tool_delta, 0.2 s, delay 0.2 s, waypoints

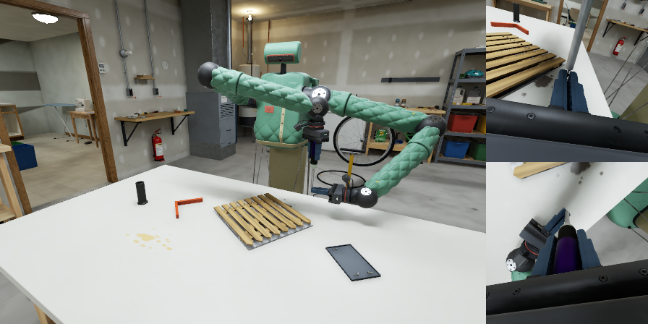R 306 291 979, 2 100 1, -45 0 89, 30. L 320 448 975, -87 6 49, 49 0 87, 3. Base. Camera 539, 0 31 95, 100 0 0

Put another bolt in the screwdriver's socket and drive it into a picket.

R500500504500500500490 L501499500500500500502 B500499500
